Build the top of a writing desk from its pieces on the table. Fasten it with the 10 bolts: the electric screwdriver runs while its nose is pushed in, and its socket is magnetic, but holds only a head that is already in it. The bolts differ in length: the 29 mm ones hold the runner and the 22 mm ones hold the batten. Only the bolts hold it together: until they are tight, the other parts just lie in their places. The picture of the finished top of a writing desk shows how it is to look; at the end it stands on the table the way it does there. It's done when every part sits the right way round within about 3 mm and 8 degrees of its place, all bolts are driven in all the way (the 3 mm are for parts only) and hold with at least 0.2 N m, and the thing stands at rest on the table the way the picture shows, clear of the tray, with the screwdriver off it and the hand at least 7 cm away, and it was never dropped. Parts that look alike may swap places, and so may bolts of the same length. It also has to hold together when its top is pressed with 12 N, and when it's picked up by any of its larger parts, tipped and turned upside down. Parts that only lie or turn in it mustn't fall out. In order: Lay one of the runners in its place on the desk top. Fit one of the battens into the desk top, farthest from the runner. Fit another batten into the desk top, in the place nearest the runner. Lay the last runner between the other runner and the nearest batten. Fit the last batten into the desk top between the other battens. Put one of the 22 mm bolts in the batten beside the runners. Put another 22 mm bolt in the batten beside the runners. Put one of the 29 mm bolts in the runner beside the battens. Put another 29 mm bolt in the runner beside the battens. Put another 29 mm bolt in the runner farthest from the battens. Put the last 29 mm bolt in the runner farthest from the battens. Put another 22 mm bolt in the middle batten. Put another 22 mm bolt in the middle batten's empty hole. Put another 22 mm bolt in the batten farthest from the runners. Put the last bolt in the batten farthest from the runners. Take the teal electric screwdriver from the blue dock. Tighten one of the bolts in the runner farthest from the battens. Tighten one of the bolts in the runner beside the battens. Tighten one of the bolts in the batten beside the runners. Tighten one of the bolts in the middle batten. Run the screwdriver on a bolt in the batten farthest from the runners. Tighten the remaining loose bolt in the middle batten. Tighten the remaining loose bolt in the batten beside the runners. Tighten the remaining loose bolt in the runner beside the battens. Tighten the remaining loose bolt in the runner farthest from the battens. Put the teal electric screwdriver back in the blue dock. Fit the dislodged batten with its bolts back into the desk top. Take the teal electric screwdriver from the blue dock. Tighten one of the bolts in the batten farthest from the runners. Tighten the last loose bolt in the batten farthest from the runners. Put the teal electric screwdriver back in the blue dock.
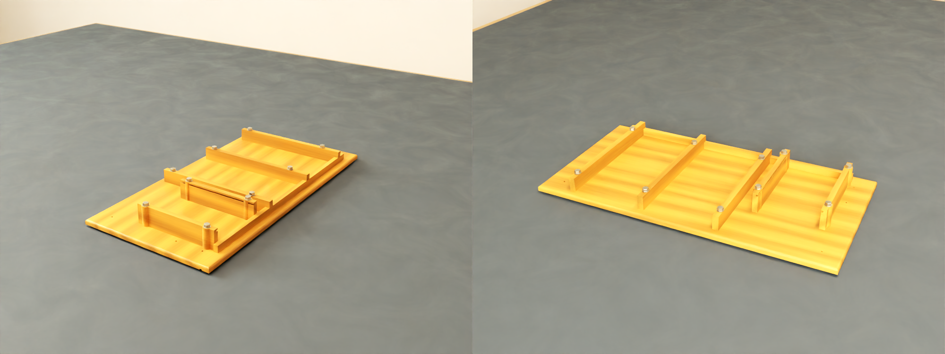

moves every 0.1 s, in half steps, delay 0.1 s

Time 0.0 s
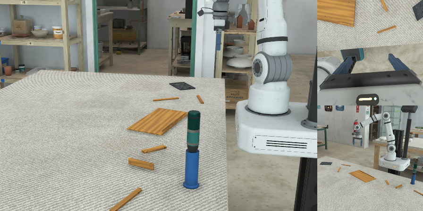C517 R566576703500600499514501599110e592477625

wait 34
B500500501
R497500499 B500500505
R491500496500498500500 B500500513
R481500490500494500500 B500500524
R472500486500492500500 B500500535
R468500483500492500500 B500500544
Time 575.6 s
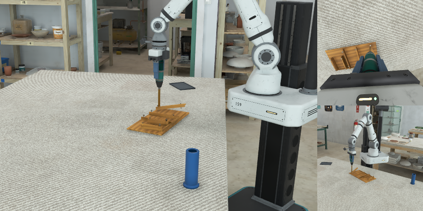C517 R498608687500600499548501588035e566484675

hold
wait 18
R499506498
hold
hold
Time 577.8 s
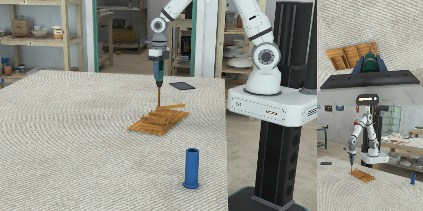C517 R498608687500600499548500588035e566484674

R500508500
R500508500500502500500
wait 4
R500506500
hold
hold
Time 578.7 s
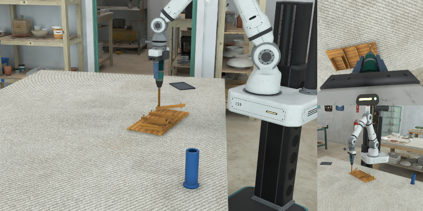C517 R498608687500600499549500587035e566484674

R500508500500502500500
hold
hold
R499506498
hold
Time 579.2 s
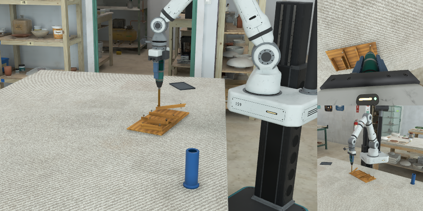C517 R498608687500600499550500587035e566484674

R500508500
hold
hold
hold
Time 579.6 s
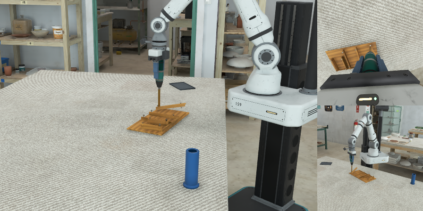C517 R498608687500600499550500587035e566484674

R500506500500502500500
hold
hold
R499508498
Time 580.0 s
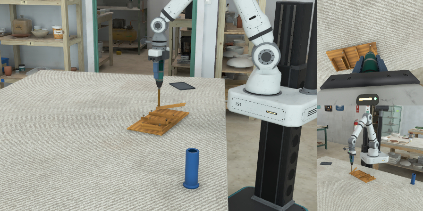C517 R498608687500600500550500586035e566484674

hold
hold
hold
hold
